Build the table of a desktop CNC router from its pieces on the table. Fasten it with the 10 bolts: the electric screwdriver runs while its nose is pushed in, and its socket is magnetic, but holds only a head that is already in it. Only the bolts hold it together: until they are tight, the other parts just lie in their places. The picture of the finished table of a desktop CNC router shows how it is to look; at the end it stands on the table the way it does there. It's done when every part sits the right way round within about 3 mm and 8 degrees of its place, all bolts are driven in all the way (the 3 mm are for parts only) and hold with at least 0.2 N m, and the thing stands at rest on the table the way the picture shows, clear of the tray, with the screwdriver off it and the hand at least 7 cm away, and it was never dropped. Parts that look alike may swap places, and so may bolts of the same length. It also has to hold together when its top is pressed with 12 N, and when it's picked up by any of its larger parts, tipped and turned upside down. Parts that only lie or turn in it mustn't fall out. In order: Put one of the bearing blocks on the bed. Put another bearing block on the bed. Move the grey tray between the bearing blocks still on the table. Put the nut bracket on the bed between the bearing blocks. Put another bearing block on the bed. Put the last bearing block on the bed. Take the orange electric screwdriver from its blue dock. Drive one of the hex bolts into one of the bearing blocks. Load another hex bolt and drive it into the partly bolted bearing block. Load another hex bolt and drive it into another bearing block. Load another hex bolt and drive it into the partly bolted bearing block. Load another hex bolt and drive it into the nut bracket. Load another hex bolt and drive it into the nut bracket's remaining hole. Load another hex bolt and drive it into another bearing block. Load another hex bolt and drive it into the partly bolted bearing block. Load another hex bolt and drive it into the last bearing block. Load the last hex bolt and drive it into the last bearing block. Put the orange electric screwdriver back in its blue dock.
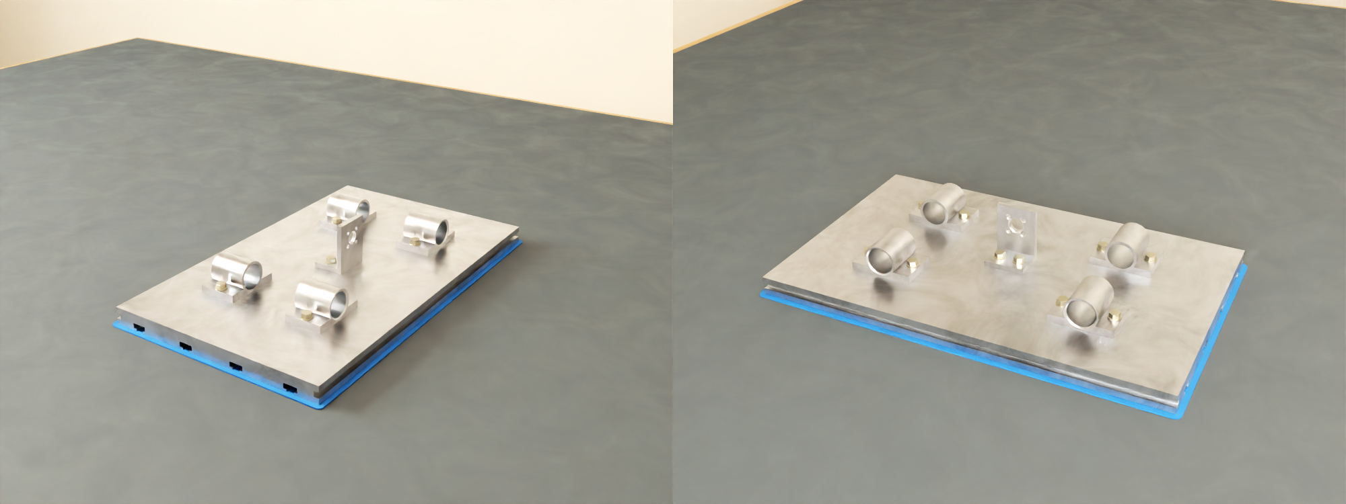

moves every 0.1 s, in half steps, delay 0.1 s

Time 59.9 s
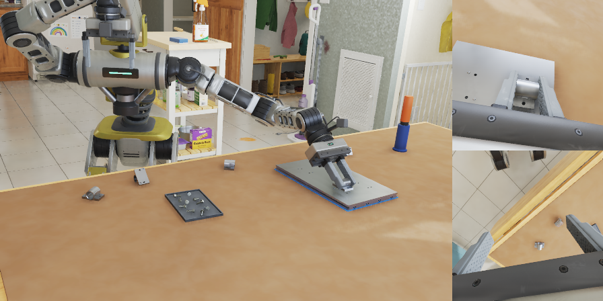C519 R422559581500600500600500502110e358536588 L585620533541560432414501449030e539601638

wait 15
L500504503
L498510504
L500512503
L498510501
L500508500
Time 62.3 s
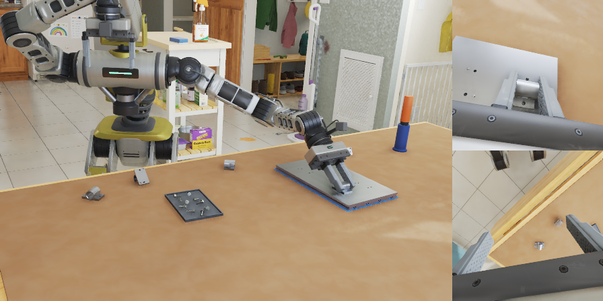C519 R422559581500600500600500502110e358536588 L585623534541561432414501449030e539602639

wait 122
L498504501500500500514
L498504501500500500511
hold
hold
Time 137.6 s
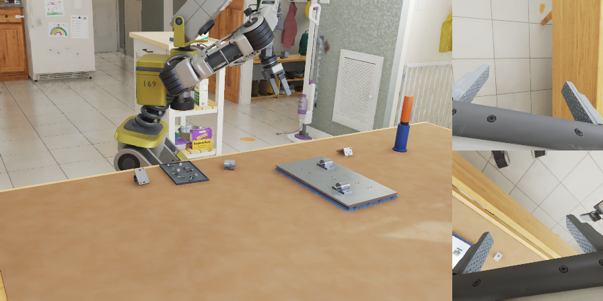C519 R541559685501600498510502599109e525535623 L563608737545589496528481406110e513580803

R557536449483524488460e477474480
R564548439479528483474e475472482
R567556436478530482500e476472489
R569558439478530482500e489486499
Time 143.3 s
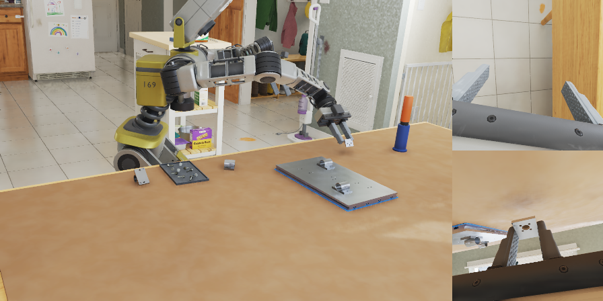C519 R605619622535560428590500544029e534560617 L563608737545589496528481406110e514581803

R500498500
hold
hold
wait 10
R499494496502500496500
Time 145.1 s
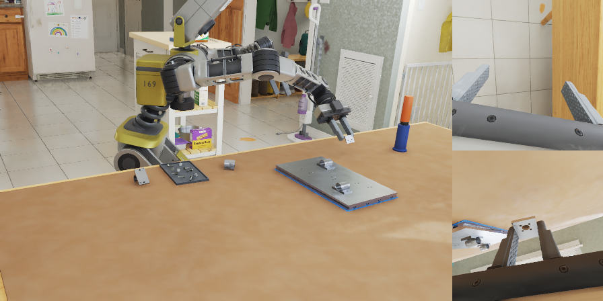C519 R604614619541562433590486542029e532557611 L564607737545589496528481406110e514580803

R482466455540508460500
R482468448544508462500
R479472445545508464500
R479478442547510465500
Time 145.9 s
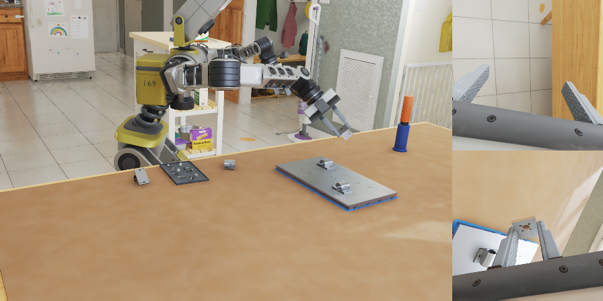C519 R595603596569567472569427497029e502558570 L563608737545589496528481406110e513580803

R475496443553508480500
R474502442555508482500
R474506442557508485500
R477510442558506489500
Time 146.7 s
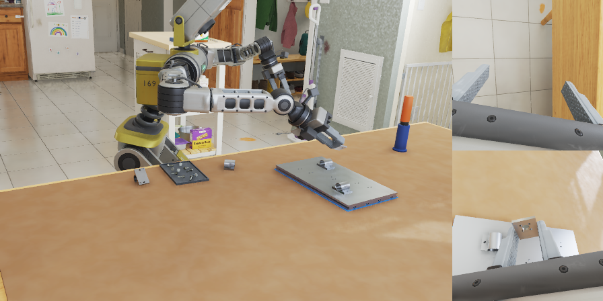C519 R585605571581556518551449431029e469572557 L563608737545589496528481406110e513580803

R481530457552502502500
R483534460552500504500
R487538467549498504500
R488540476544498503500
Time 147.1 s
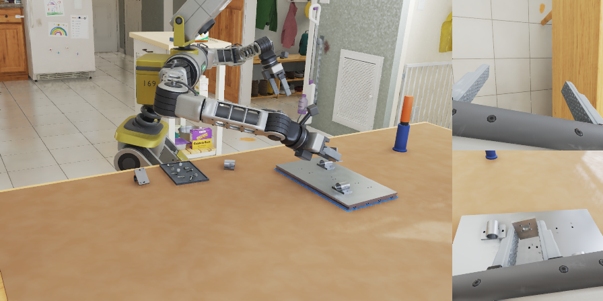C519 R580612561580546538551480416029e467574557 L563608737545589496528481406110e513580803

R492536483534500504500
R495528491520500502500
R499520496508500501500
R503514500
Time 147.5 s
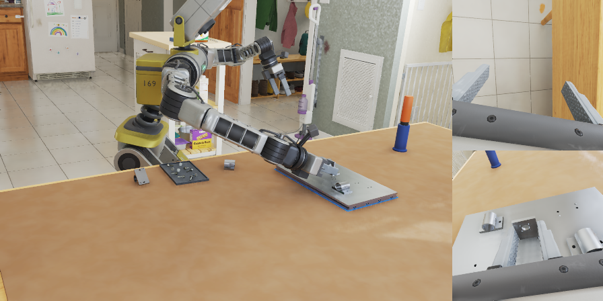C519 R579619558579539547552499414029e471576558 L563608737545589496528481406110e513580803

R501508502
hold
hold
hold
hold
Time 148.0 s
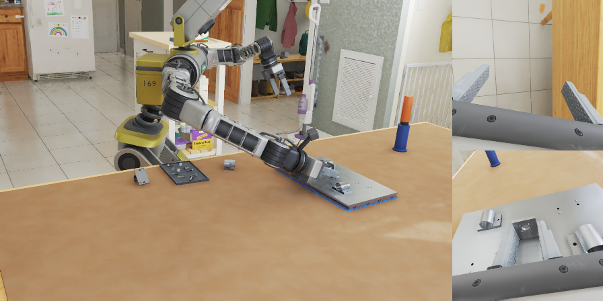C519 R579621558579539547552500414029e472577558 L563608737545589496528481406110e513580803

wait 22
R503502500
R504506499
R502508499
R499508498
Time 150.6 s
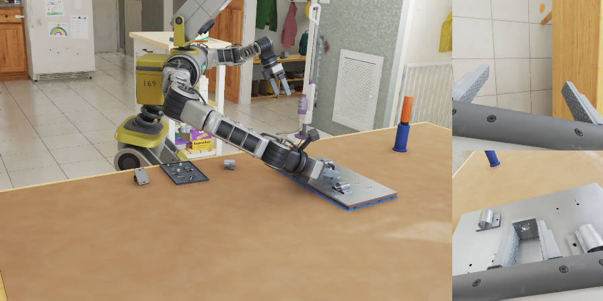C519 R580622558579539547552500414029e473577558 L563608737545589496528481406110e513580803

R500506500
R500504500501500502500
hold
hold
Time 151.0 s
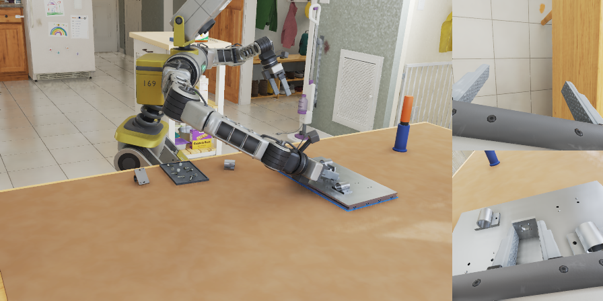C519 R580622558579539548552500414029e473577558 L563608737545589496528481406110e513580803

R500502500
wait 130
R500502500500500500514
R500502500500500500512
hold
R498492497
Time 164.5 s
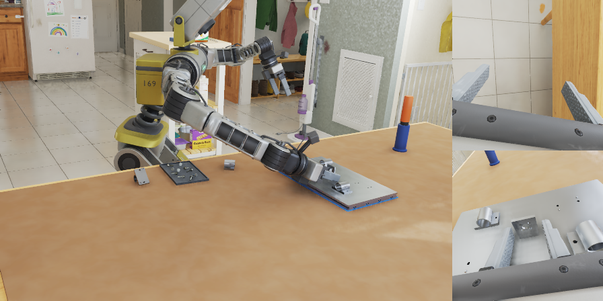C519 R580623558579539548552500414042e473577558 L563608737545589496528481406110e513580803

R491484492
R479468486
R471454482
R469448481
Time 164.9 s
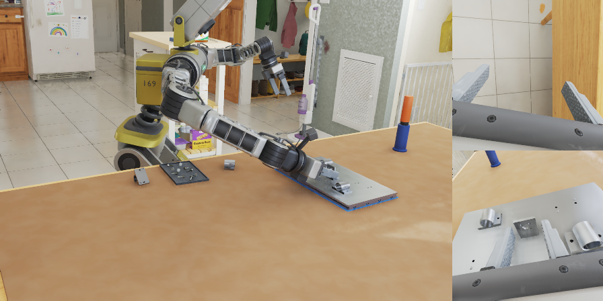C519 R577619556579539548552500414041e471576558 L564608737545589496528481406110e513580803

R471452480
R476464483
R484478490
R493490498
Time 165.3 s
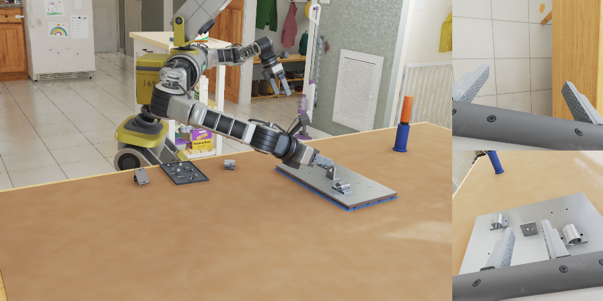C519 R571609552579539547551500414041e464575557 L563608737545589496528481406110e513580803

hold
R500500500
hold
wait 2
B500500498
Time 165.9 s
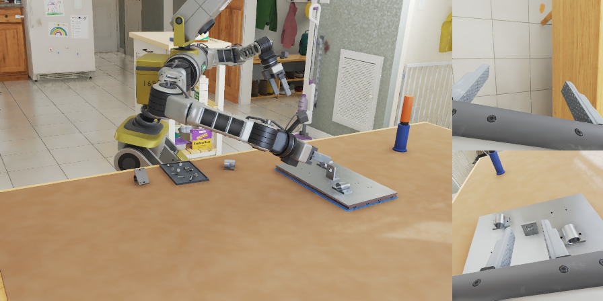C519 R570608551579539548552500414041e463575557 L563608737545589496528481406110e513580803

R493500495 L502500496 B500500492
R483500485500502500500 L506500488500504500500 B500500484
R471500477500506500500 L510500477500506500500 B500500475
R464500475500508500500 L510500471500508500500 B500500466
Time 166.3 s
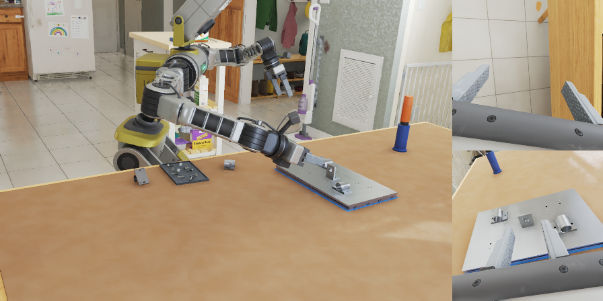C519 R563608546581539544548500412041e458575557 L566608731544589493523481405110e517580801

R460500473500508500500 L509500470500508500500 B500500458
R460500473500506500500 L509500470500506500500 B500500451
R461500477500506500500 L508500471500506500500 B500500444
R465500482500506500500 L504498473500508500500 B500500438
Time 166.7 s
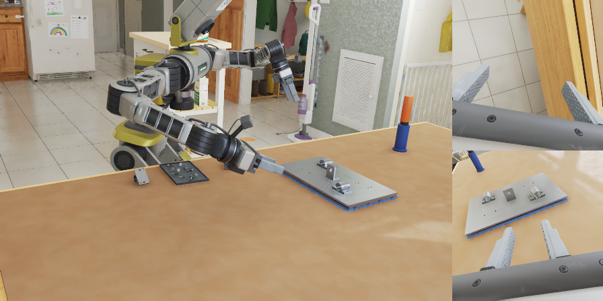C519 R534608527588539528530500405041e435575559 L572608709542590485505481402110e535581787

R466500486500506500500 L501498476 B500500432
R468500489500506500500 L500500477499504498500 B500500428
R473500491500504500500 L499500480499506498500 B500500424
R478500495500504500500 L500500484 B500500422
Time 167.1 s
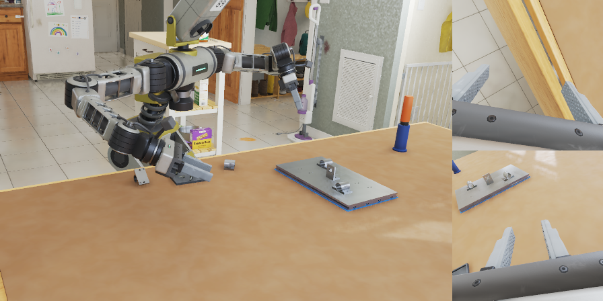C519 R490608513592539504504500400041e404575568 L573608678537589475480481404110e556581764

R482502497 L500500487500502500500 B500500420
R486500498500502500500 L498500491500502500500 B500500419
R490500500 L498500494500502500500 B500500419
L499500498 B500500420
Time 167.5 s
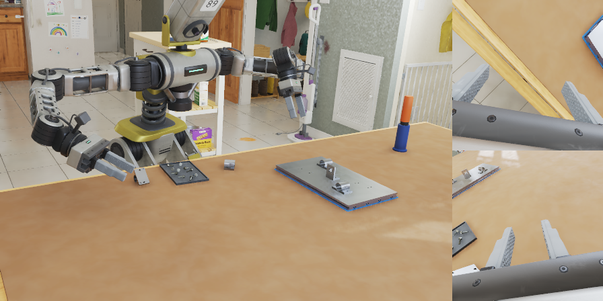C519 R442608509590539480478500403041e375575586 L567608647529589466455481413110e572582734

R503500500 L500500503 B500500422
R509500498 L502500506 B500500425
R515500496500498500500 L505500509500498500500 B500500429
R519500495500496500500 L506500511500496500500 B500500434
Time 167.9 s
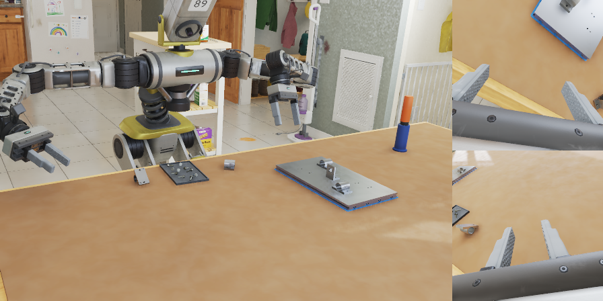C519 R401608517583539459456500410041e353575608 L554608622520589460436481426110e580582705

R522500493500496500500 L509500511500496500500 B500500440
R525500490500496500500 L511500514500496500500 B500500446
R530500486500496500500 L514500517500494500500 B500500452
R532500485500494500500 L515500519500494500500 B500500460
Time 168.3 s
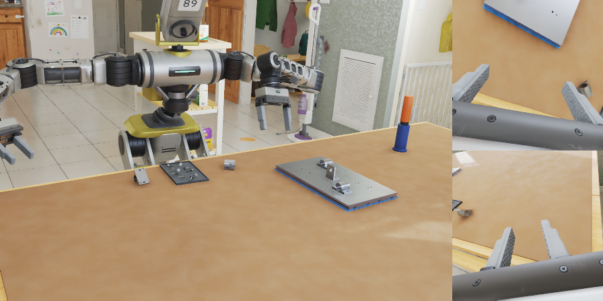C519 R377608526576539448443500418041e341575625 L543608608514589458426481436110e581582684

R536500484500494500500 L518500519500494500500 B500500468
R539500482500494500500 L520500522500494500500 B500500476
R542500479500492500500 L522500521500492500500 B500500485
R543500476500492500500 L523500523500492500500
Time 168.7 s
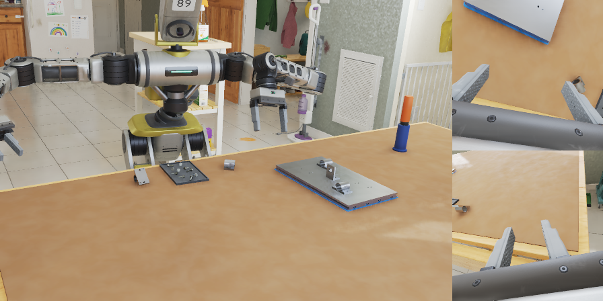C519 R370608530574539444440500420041e336575632 L540608605513589457423481439110e582581676

R542500479500492500500 L522500524500492500500
R533498484 L517500518
R518500491500498500500 L507500509500498500500
L504500505
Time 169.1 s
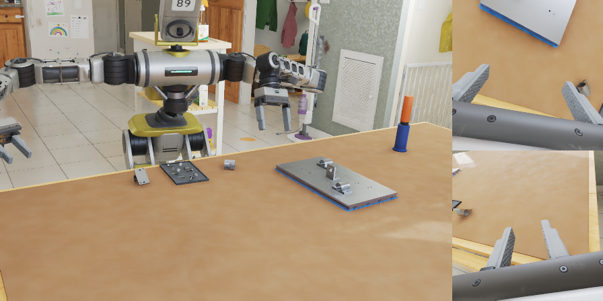C519 R378608526576539448443500418041e338575626 L544608609514589457426481436110e583581681

hold
R500500500
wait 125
R503500500
R511502501507500505500
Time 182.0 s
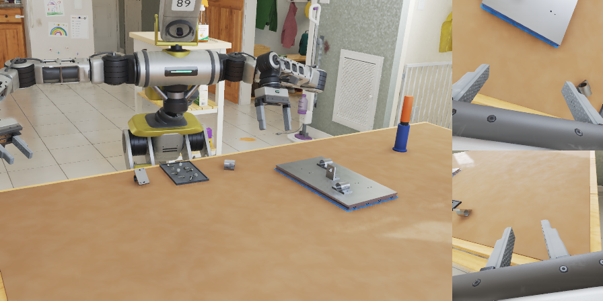C519 R378608526576539448444500417041e339575626 L544608609515589457426481435110e584581682

R525504506513500510503
R550504511523502520500
R571506518534502527500
R587504523542504533500
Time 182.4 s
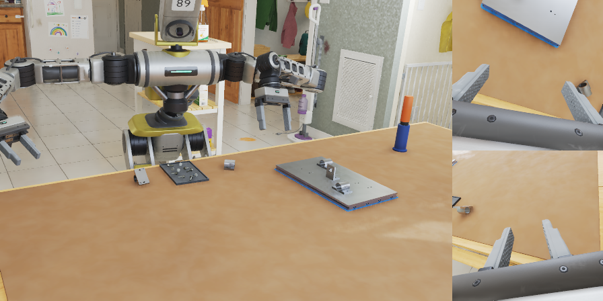C519 R384609527572550452443504418044e339575625 L544608609515589457426481435110e584581682

R595502526544506539500
R594498528544508542500
R590496526544510542500
R588496524541512542500e577460413
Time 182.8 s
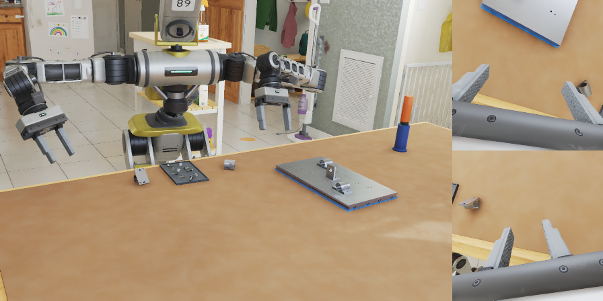C519 R404609533553580471438513423044e345572614 L544608609515589457426481435110e584581682

R591498524541512542500
R594496528541512544500
R596498531539512546500
R592500529536512545500
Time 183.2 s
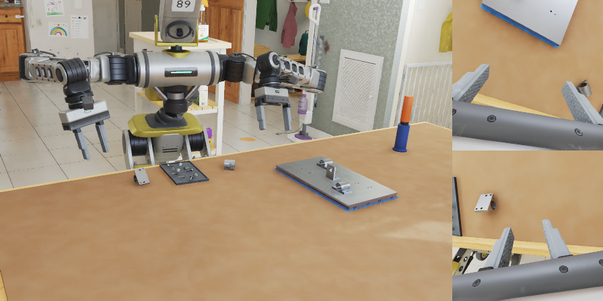C519 R424608539522598496427513433044e366563596 L544607609515589457426481435110e584581682

R584506525533510545500
R569516522527508537500
R552522520518506529500
R530522515511504517500
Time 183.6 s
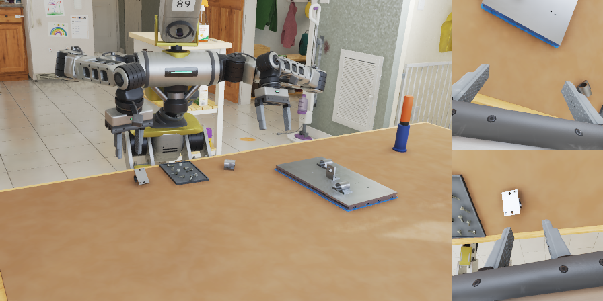C519 R442610544490597520419504441044e397560585 L544608609515589457426481435110e584581682

R513518507505502506500
R504512502501500502500
hold
hold
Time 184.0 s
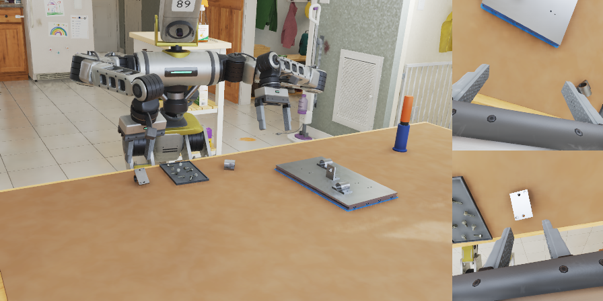C519 R446613547482595526418500443044e405562584 L544608609515589457426481436110e584581682

hold
hold
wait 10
R501504502
R504512502
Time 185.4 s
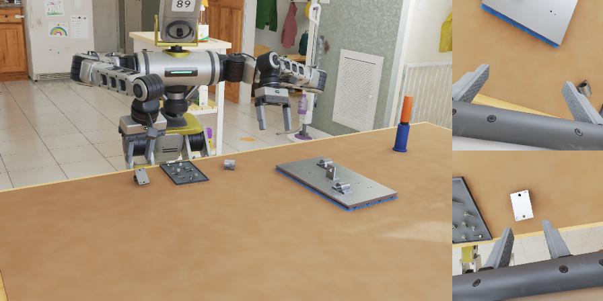C519 R446614547482595525418500443044e405562584 L544608609515589457426481435110e584581682

R501522504
R498528507
R497530505
R497526502
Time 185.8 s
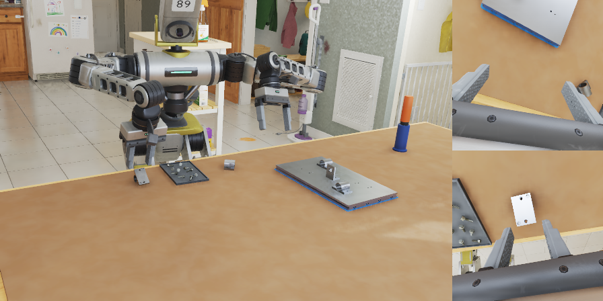C519 R446618548482595525418500443044e404563583 L544608609515589457426481435110e584581682

R497518502
R500510503
R500506500
hold
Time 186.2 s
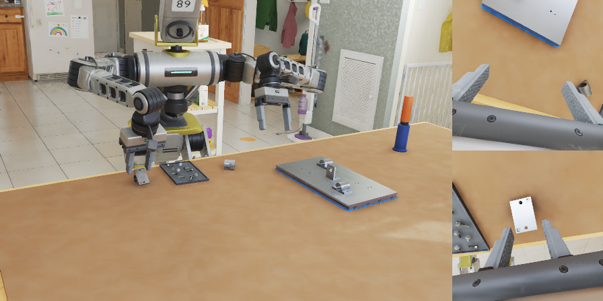C519 R446622548482595525418500443044e403565583 L544608609515589457426481435110e584581682

hold
R501500502500500500460
R501500502500500500460
R500498500500500500460
R499498498500500500490
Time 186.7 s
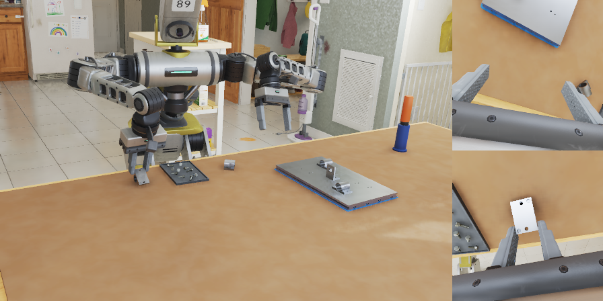C519 R446622548482595525418500443029e403565583 L544608609515589457426481435110e584581682

R502498499500500500490
R503494500500500500490
R501488502
R501474502
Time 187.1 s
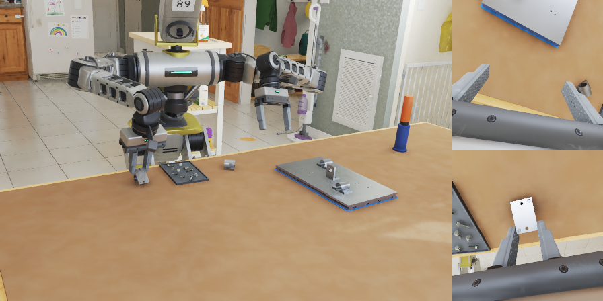C519 R446622548482595525418500443029e403565583 L544608609515589457426481435110e584581682

R500462500
R501464502
R503476500
R503488500
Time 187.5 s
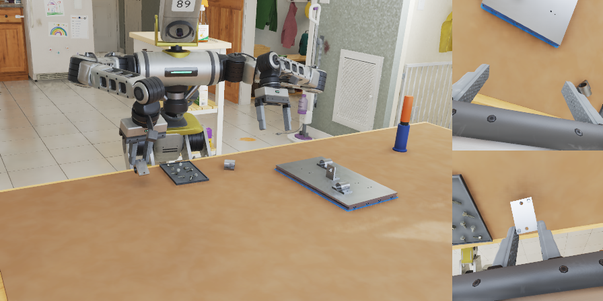C519 R446615548482595525418500443029e403562583 L544608609515589457426481435110e584581682

hold
hold
hold
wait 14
R501500502501498494500 L496500495500506500500
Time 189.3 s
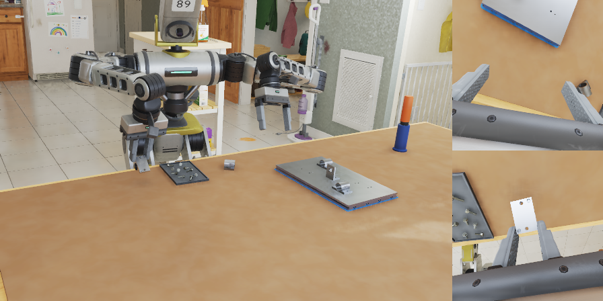C519 R447613548482595525418500443029e404562584 L544608609515589457426481435110e584581682

R506500501503494488500 L490500490500512503460
R512502503505486478500 L479498481500524503460
R521500504508480468500 L471496470499534506460
R525500506508476458500 L462494459498544507473
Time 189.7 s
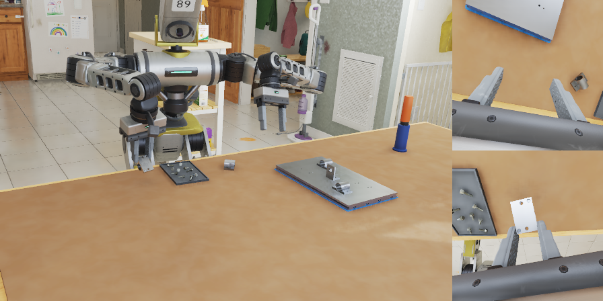C519 R449614549492596527423512437029e401562584 L541607606507589456418480446070e583581681

R528498506507474451500 L455494454495552507500
R529496505503474449500 L453494453492554506500
R531496503500474449500e465520505 L451492455489554509500
R529494505497474448500 L451490455486552508500e489508473
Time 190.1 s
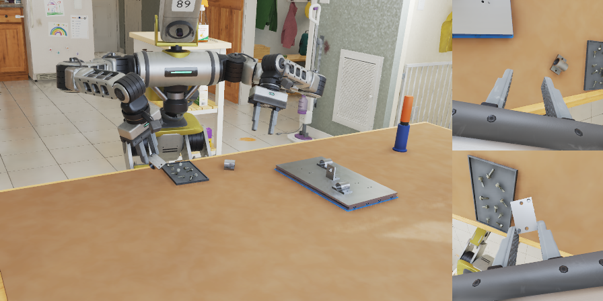C519 R455613550521592532446538425029e394567584 L531606596484587454405473482044e582584675

R529492505494476448500 L453490453484552505500
R529490505492476448500 L453492453481552505500
R531494503489478448500 L455494454479550509500
R529492505486480447500 L457490452476548509500
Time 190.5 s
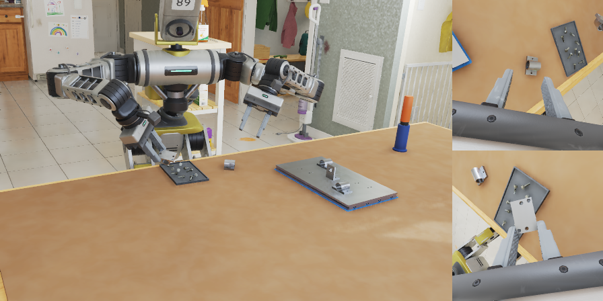C519 R462611551549580534479549415029e387572585 L520604585461580454408469523044e579586668

R527490504484482448500 L455488454473548508500
R525490503482484448500 L454488455471548508500
R527490502479486448500 L455490457468546508500
R525488503476488447500 L455490457466542509500
